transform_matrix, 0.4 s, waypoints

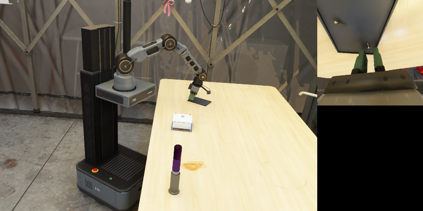R 375 374 790, -26 -9 -96, 34 -94 -1, 19. Base. Camera 1255 -1430 1613, -49 77 -41, 83 56 5
matrix: 0.902 0.344 -0.260 0.375 0.333 -0.939 -0.089 0.374 -0.275 -0.006 -0.962 0.790; gripper: 0.019
base: 0.000 0.000 0.000

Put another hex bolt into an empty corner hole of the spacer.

matrix: 0.902 0.344 -0.260 0.376 0.334 -0.939 -0.085 0.374 -0.274 -0.010 -0.962 0.778; gripper: 0.011
